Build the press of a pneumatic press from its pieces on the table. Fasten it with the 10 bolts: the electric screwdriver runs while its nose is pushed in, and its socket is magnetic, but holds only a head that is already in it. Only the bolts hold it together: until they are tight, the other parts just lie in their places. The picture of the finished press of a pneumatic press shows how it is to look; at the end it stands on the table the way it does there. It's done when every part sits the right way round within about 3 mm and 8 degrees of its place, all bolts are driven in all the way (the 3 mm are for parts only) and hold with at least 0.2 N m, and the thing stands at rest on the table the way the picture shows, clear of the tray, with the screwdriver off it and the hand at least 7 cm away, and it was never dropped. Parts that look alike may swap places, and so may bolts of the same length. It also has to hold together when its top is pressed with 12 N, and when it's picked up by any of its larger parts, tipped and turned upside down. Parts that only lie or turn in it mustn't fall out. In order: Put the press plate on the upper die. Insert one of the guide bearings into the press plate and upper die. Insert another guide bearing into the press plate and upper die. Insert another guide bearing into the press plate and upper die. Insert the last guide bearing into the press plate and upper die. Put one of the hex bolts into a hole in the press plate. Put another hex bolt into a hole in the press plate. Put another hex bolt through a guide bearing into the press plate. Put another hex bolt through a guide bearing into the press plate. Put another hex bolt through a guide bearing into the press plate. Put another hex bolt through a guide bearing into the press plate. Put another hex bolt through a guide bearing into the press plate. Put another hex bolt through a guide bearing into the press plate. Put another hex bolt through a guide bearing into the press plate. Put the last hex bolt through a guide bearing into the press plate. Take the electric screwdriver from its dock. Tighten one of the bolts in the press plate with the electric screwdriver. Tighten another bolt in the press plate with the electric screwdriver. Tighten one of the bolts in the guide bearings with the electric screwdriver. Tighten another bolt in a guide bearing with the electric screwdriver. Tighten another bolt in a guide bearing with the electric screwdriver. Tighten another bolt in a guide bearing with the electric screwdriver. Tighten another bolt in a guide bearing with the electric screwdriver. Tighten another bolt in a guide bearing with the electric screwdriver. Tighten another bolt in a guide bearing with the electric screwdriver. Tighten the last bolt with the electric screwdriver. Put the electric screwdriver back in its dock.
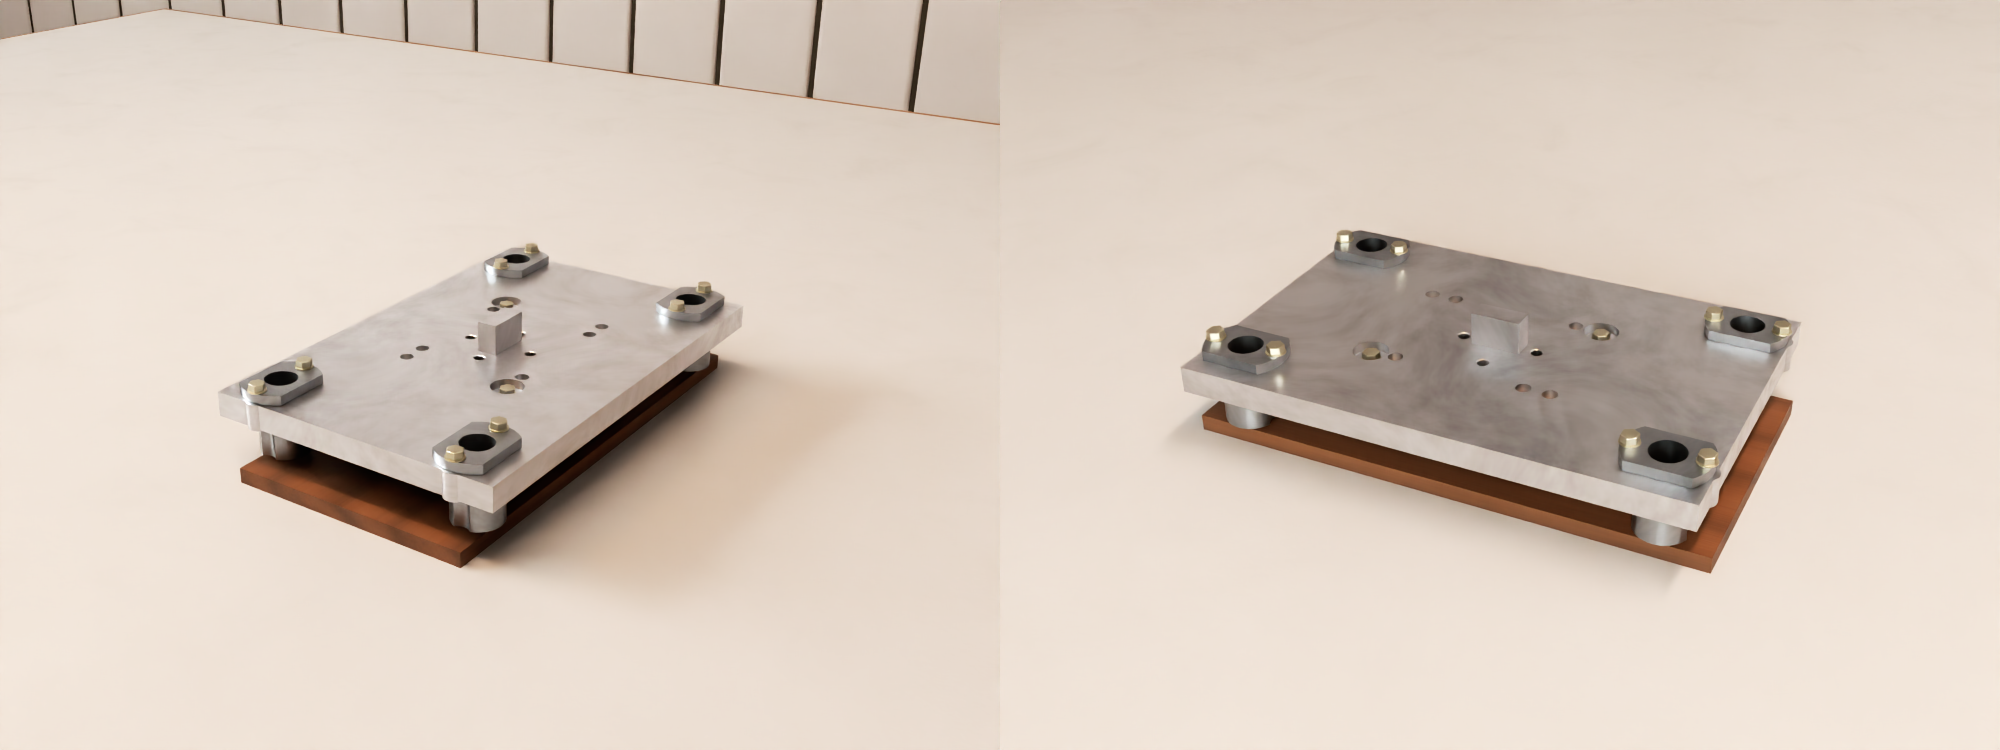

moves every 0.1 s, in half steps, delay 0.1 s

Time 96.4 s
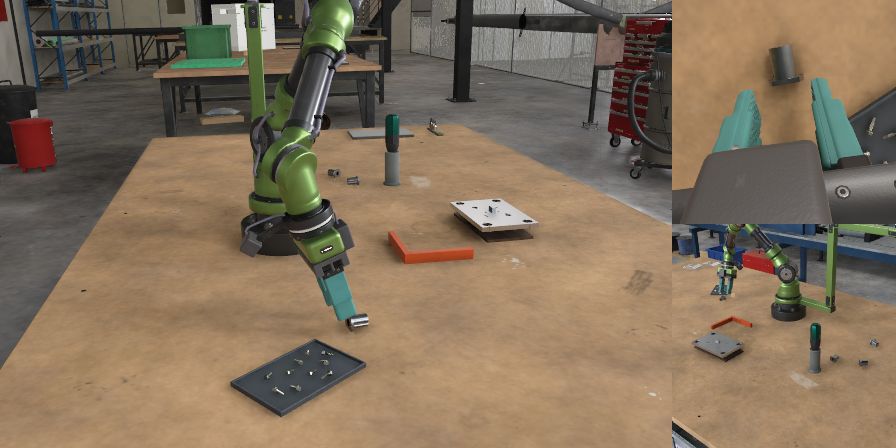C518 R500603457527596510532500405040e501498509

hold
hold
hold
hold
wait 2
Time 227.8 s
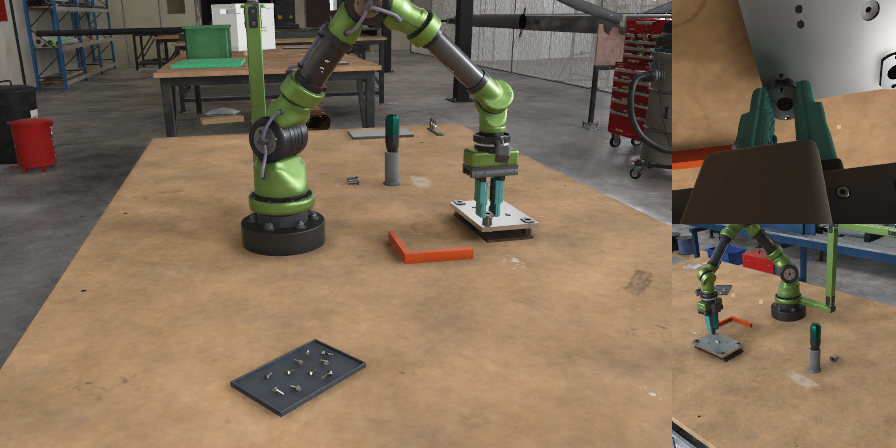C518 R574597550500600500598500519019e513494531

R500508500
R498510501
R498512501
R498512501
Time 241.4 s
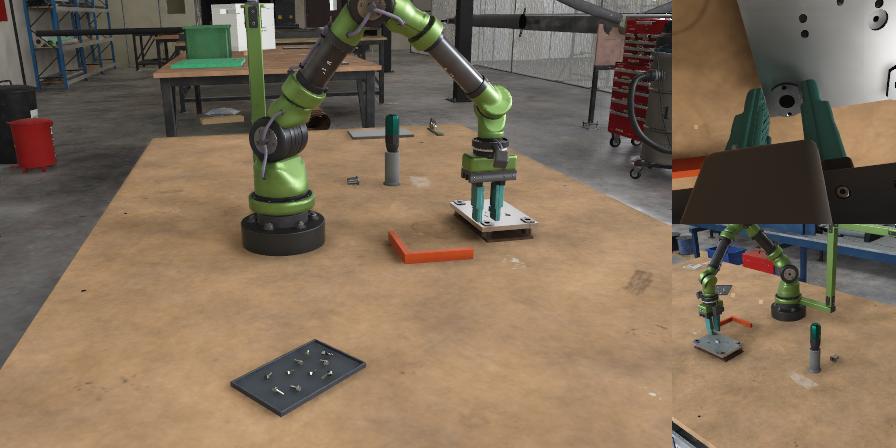C518 R573599551500600500598500519027e515495532

R472478550504500500500
R462480568507500502500
R454482580507500502500
R450486586509500501500
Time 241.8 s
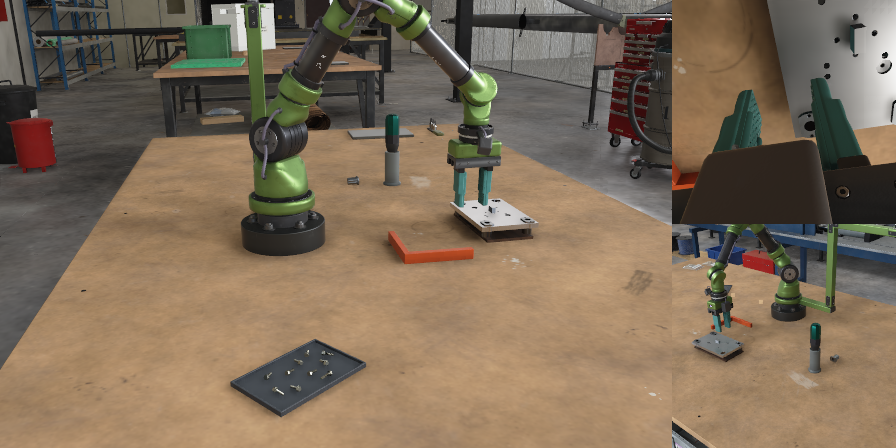C518 R566594563499600504598500518040e510491535

R452492590510500503500
R450496593510500503500
R448498591510500503500
R449500589510500503500
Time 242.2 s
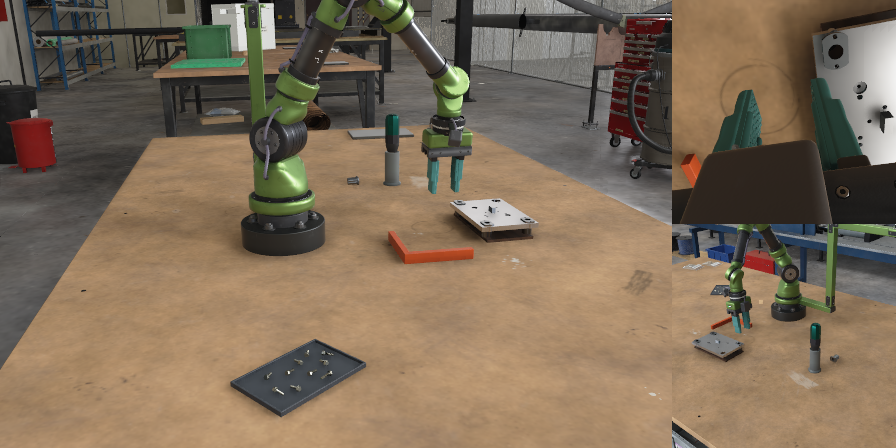C518 R555593582498599510598500518040e506487541

R451500588509500501500
R452500590509500501500
R450500591510500503500
R448502591510500503500
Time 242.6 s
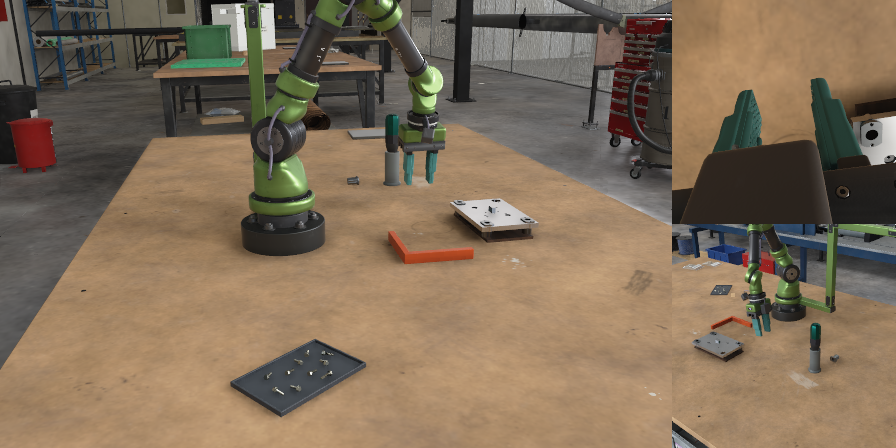C518 R545593600497599516598500518040e505486547

R447500590509500501500
R449498589510500503500
R448500587510500503500
R448504587509500501500
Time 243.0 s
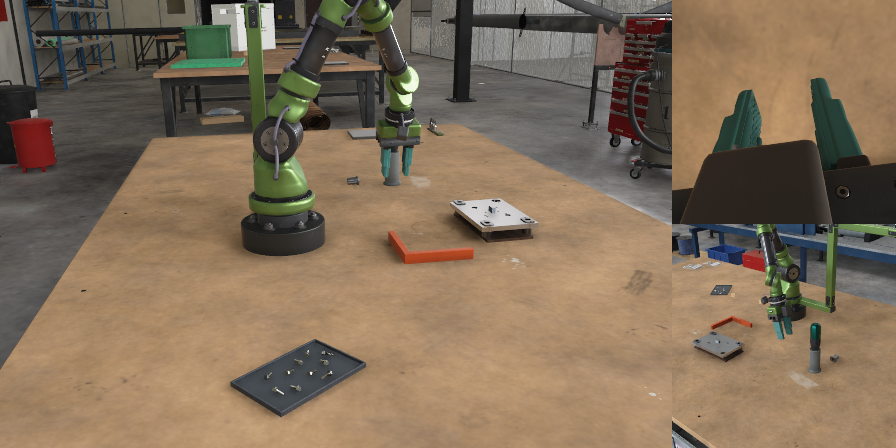C518 R532593622495597523598500518040e506487555

R452508590509500501500
R453510589510500503500
R451512584510500503500
R454514578509500501500
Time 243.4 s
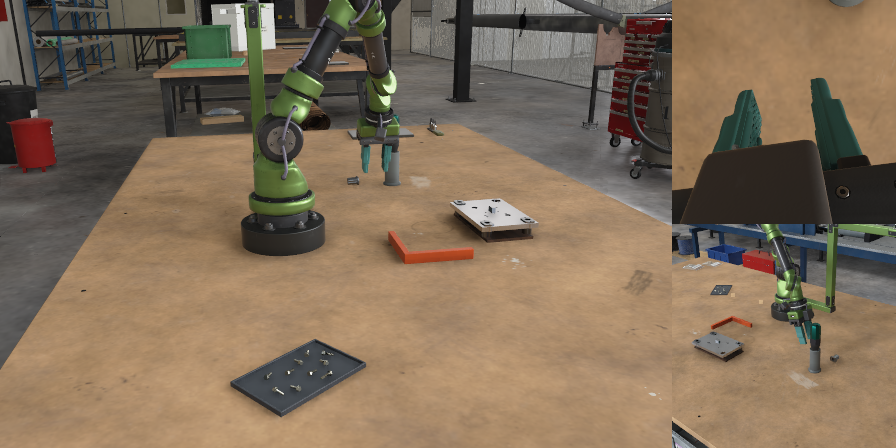C518 R523594639495596528598500518040e509489565

R455518576509500501500
R462518568507500502500
R471516559505500502500
R478514547504500500500
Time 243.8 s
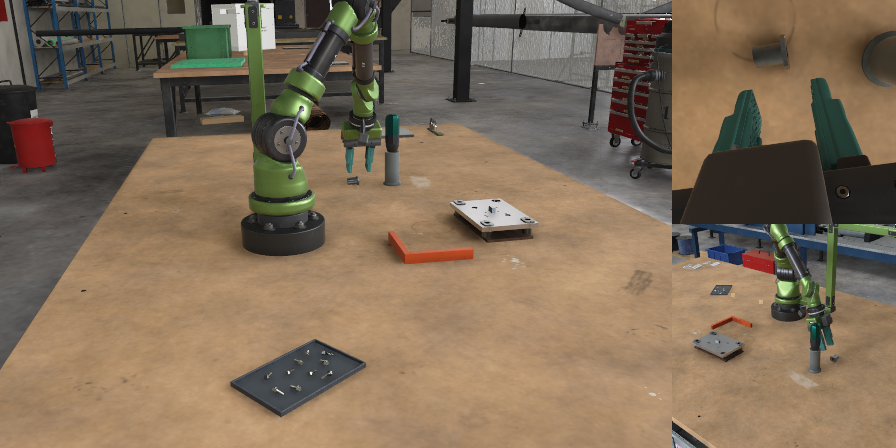C518 R512599657493594534598500518040e510493577

R482516535504500500500
R488516524
R496516512
R500512506
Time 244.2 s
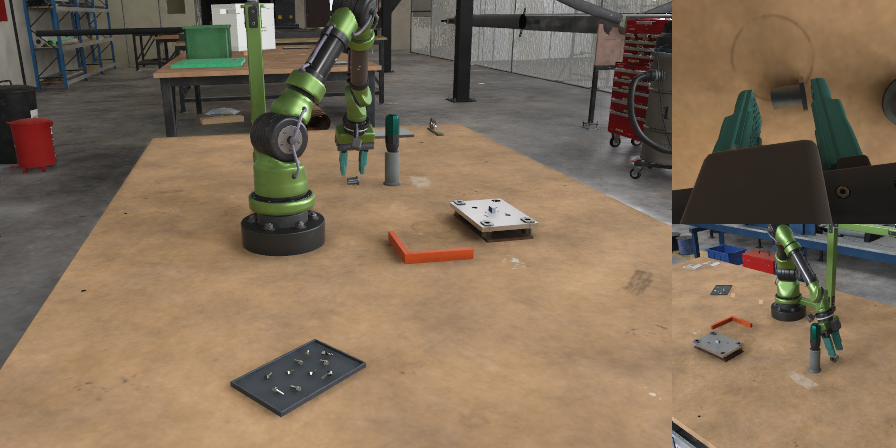C518 R509602664493593536598501518040e510496584

R501508502
R500504500
hold
hold
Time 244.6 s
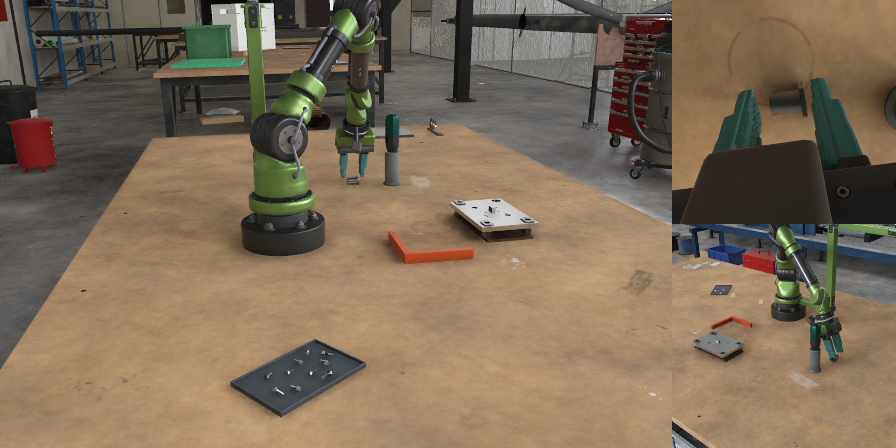C518 R509604664493593536598500518040e510498586

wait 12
R500504500
R502508499
R501510497
R503512497
R504514499
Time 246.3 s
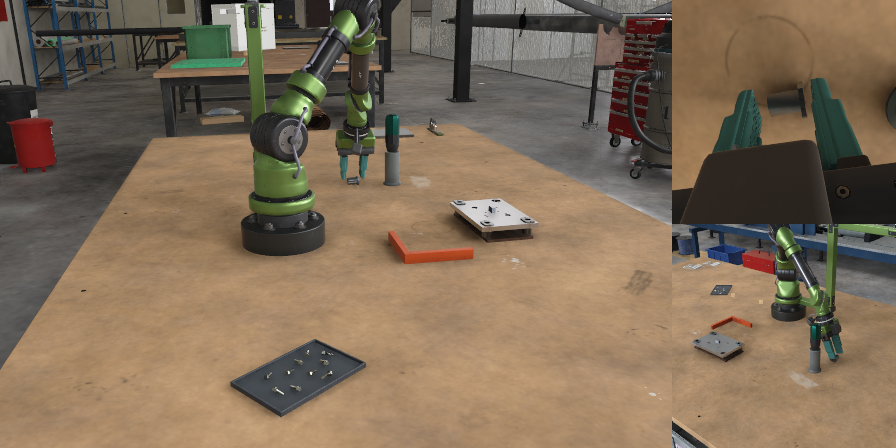C518 R509605664493593536598500518040e511498586

R502514499
R500512500
R500508500
R500506500
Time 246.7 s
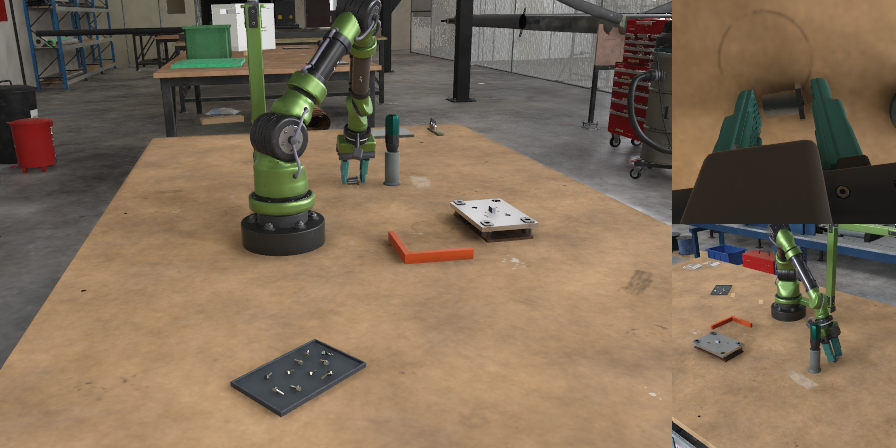C518 R509608664493593536598500518040e511499588

hold
hold
R500500500500500500460
hold
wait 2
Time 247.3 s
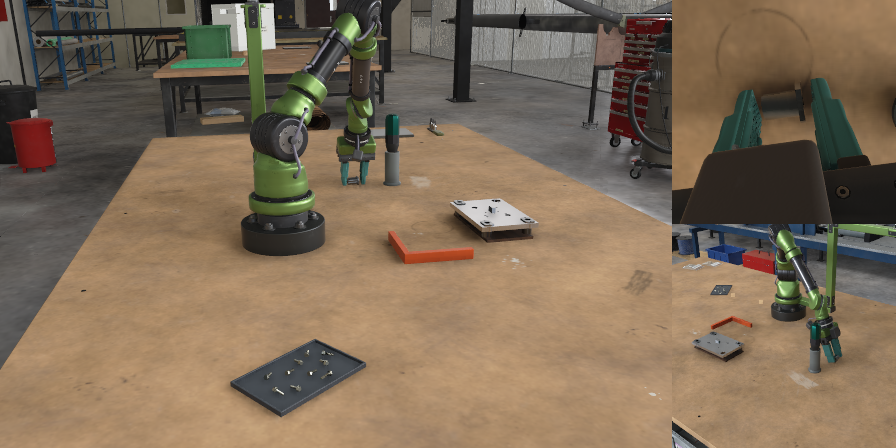C518 R509609664493593536598500518040e512500588

hold
hold
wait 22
R500496500
R500488500
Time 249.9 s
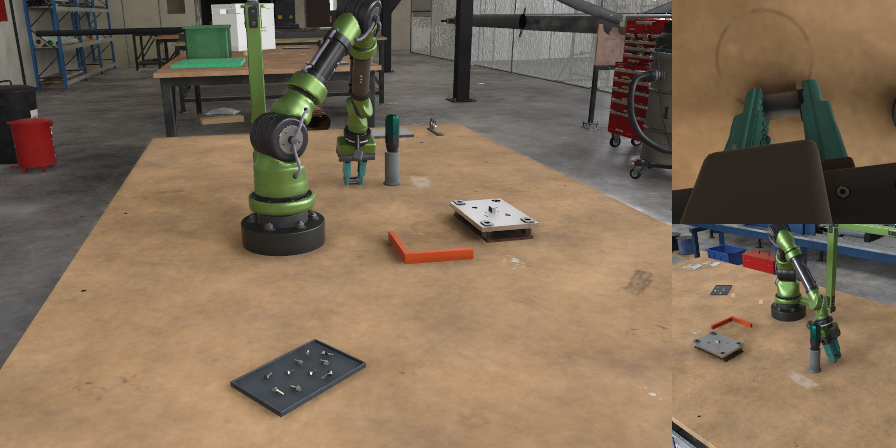C518 R509609664493593536598500518028e512500588

R502478495
R508472486500502500500
R518476465500508500500
R529482443501512502500
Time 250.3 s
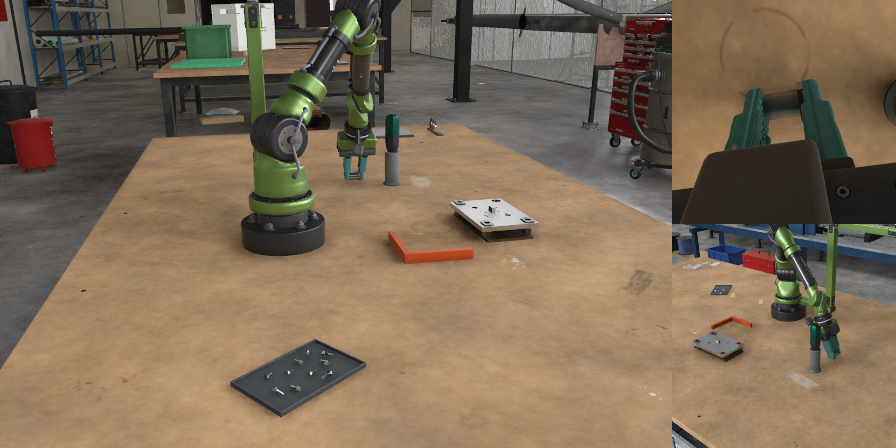C518 R510605663493593536598500518028e511497585

R542488426501516502500
R551492416500518500500
R555496410500518500500
R556500407498520501500
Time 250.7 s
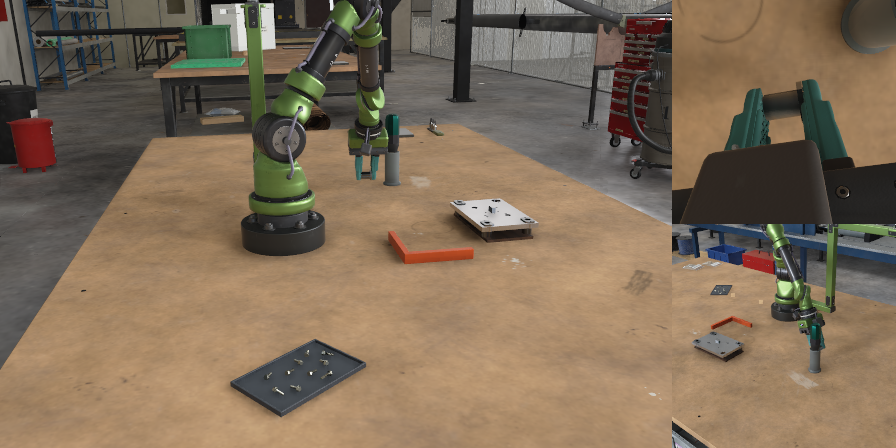C518 R519601647497593538600501506028e511492572

R555502410498520501500
R552502415499520498500
R551502416499520498500
R548502414499520498500
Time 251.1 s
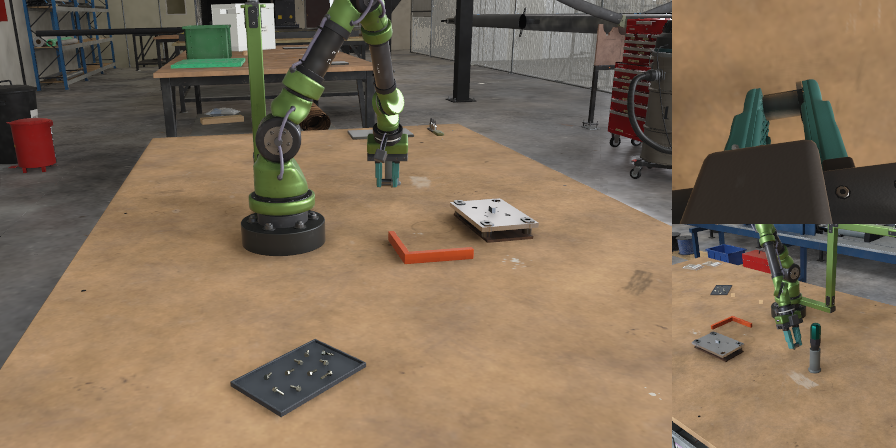C518 R530601630502593537600501493028e511489559

R546506415499518498500
R543508419497516499500
R539508431498516501500
R531508443500514500500
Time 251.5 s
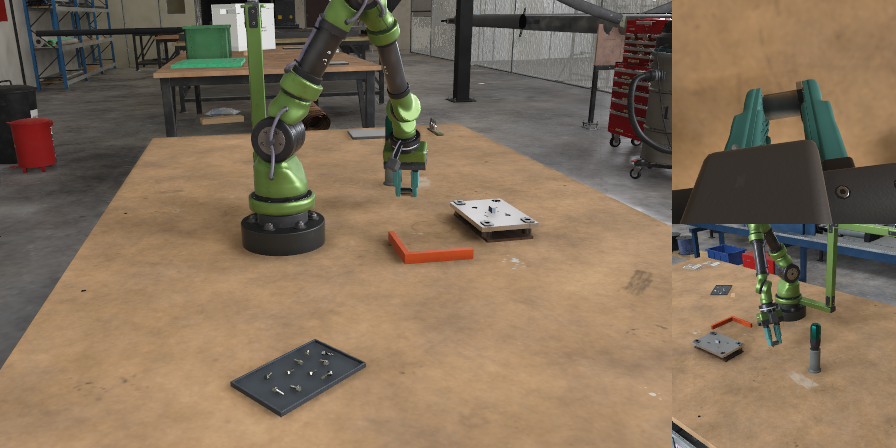C518 R541603609509593536597499477028e510489547

R525508454499510498500
R518510465499508498500
R513514478
R508514488499502498500
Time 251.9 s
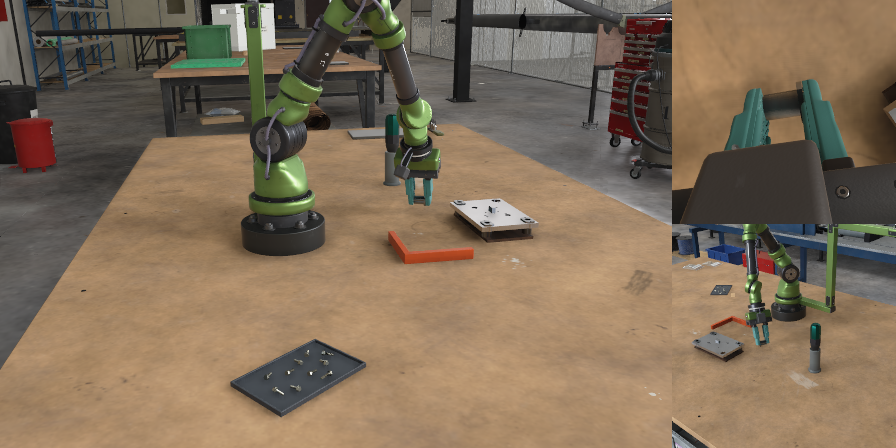C518 R547605598512593535595499469028e510489542

R505512496
R501508497
R502504499
R500502500
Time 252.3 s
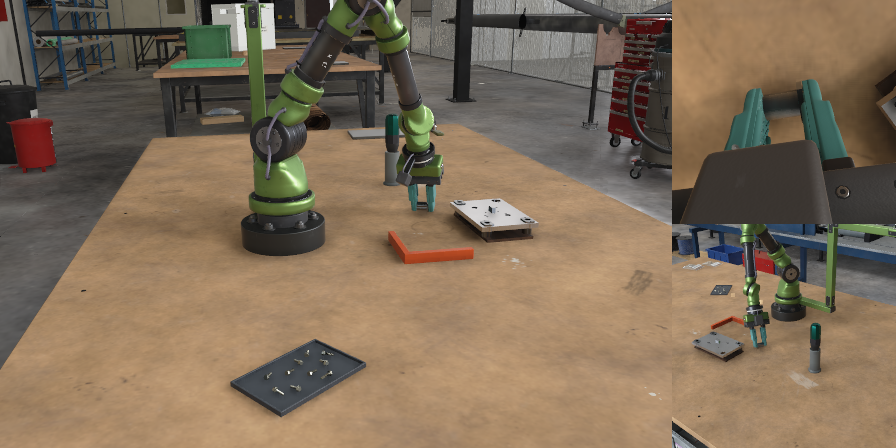C518 R548607597513593535595498468028e512491542

hold
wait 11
R500502500
R501504502
hold
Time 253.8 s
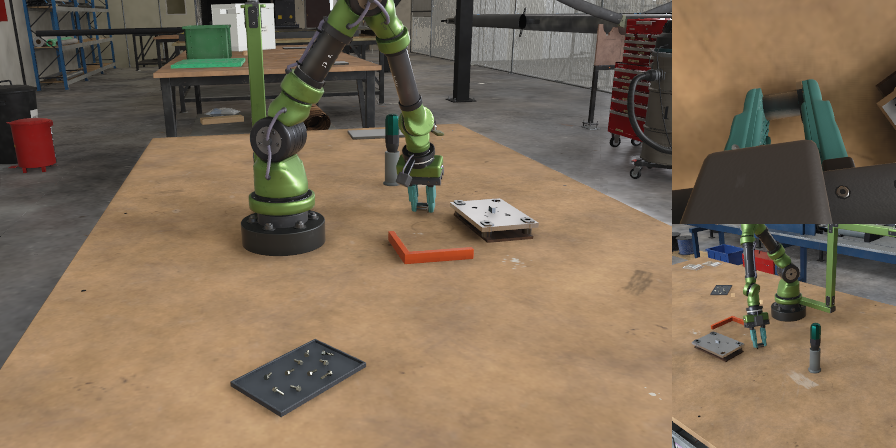C518 R548608597513593535595498468028e512491542

R503502501
R503504501
hold
hold
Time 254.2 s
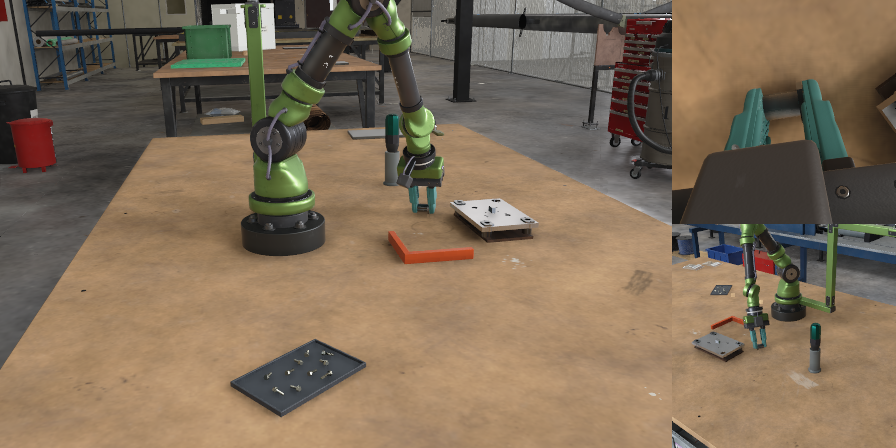C518 R549609597513593535595498468028e513491542

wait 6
R498500501500500500515
R498500501500500500512
R500500500
hold
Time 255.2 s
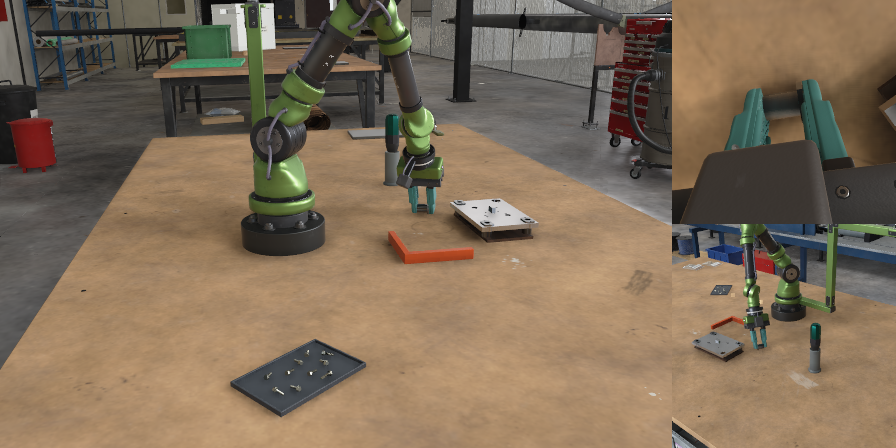C518 R549609597514593535595498469033e513491543

hold
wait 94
R500498500
R498492501
R498484501
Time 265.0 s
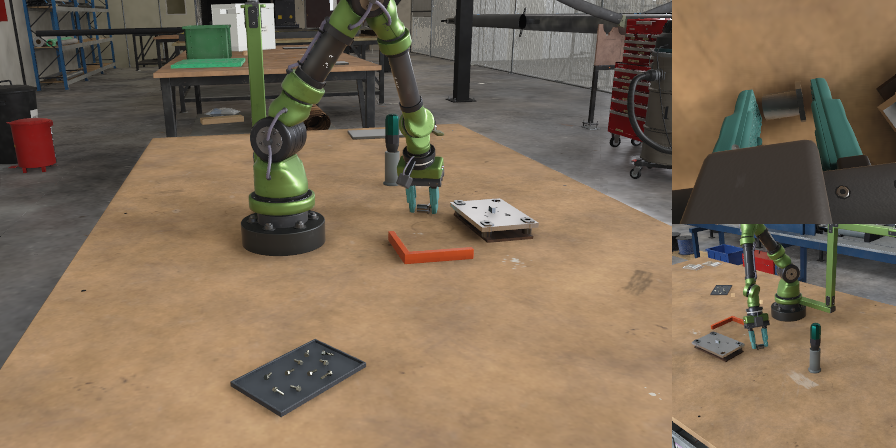C518 R549608597513593535595498468040e513491542

R502478499498496501500
R504476499496488500500
R504480499493474498500
R506486498490462497500e508508477
